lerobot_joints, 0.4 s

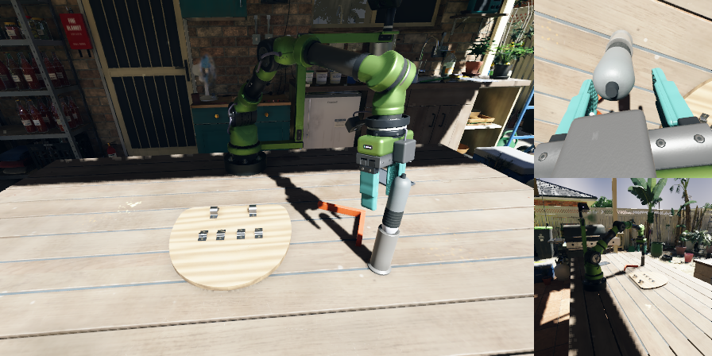R joints -23 47 11 55 -33 84 -20, 517 276 164, 14 7 -99, 47 -88 1, 66. Camera 906 29 422, -88 5 -47, 7 100 -2
{"j1.pos": -22.8, "j2.pos": 46.5, "j3.pos": 11.2, "j4.pos": 54.8, "j5.pos": -33.2, "j6.pos": 83.6, "j7.pos": -19.8, "grip.pos": 70}

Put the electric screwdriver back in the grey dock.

{"j1.pos": -20.7, "j2.pos": 35.4, "j3.pos": 12.3, "j4.pos": 70.2, "j5.pos": -30.5, "j6.pos": 78.5, "j7.pos": -17.3, "grip.pos": 70}
